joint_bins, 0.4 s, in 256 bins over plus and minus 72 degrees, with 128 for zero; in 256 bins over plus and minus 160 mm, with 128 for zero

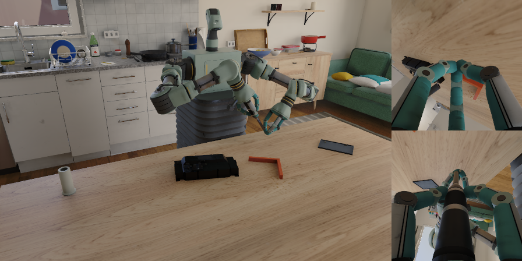R joints 81 32 -63 115 -112 94 68, 438 -4 199, 1 57 -82, -97 20 13, 23, tips 0 -23 145, 18 9 145, -15 7 144. L joints 58 45 -56 119 -118 92 127, 427 94 80, 0 -58 -81, 1 81 -58, 0, tips 0 6 147, 4 -4 146, -5 -3 146. Torso joints 261. Base. Camera 1375 -708 625, -83 38 -41, 42 91 -1

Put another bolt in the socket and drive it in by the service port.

128 127 126 132 126 125 122 16 128 127 128 128 128 128 128 128 128 128 128 128 128 128 128 128 27 128 128 128 128 128 128 128 128 128 128 128 128 128
